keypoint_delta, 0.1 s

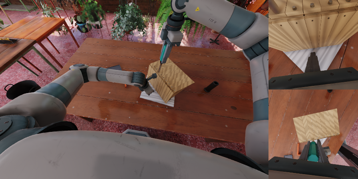R 170 354 433, 0 100 0, 12 0 -99, 28. L 141 616 373, 46 86 23, 46 -1 -89, 0. Base. Camera 638, 0 85 53, 100 0 0

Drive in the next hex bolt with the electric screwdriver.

R502490500502500473495500528 L500510501497502498497502498 B500500500
